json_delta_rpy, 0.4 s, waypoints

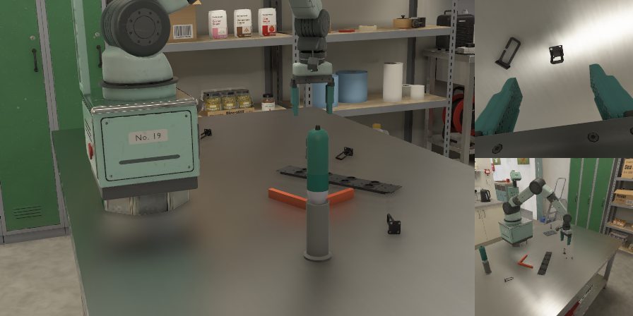R 482 172 132, 0 0 -100, -98 22 0, 80. Camera -203 -1332 449, 29 92 -26, 95 -31 -3

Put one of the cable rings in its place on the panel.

{"arm": {"position": {"x": -3.0, "y": 4.4, "z": -41.9}, "rotation": {"roll": -0.2, "pitch": -0.4, "yaw": 0.0}, "grip": 0.53}}
